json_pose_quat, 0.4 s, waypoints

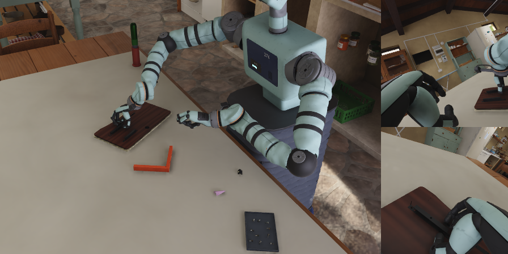R 612 -263 16, 24 21 -95, 54 -84 -5, 14, tips 14 21 90, 14 58 92, 6 36 62. L 463 13 155, 43 -56 -71, -78 16 -60, 10, tips 14 -23 90, 15 -55 91, 6 -36 62. Base. Camera 999 1049 1003, -39 -71 -59, -88 48 0
{"right": {"position": [0.612, -0.263, 0.016], "rotation": [0.070, -0.948, -0.274, -0.148], "gripper": 0.014, "thumb": [0.014, 0.021, 0.090], "index": [0.014, 0.058, 0.092], "middle": [0.006, 0.036, 0.062]}, "left": {"position": [0.463, 0.013, 0.155], "rotation": [0.017, -0.523, 0.762, -0.381], "gripper": 0.010, "thumb": [0.014, -0.023, 0.090], "index": [0.015, -0.055, 0.091], "middle": [0.006, -0.036, 0.062]}, "base": [0.000, 0.000, 0.000]}

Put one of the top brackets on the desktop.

{"right": {"position": [0.611, -0.261, 0.053], "gripper": 0.013, "index": [0.014, 0.057, 0.092], "middle": [0.006, 0.037, 0.062]}}
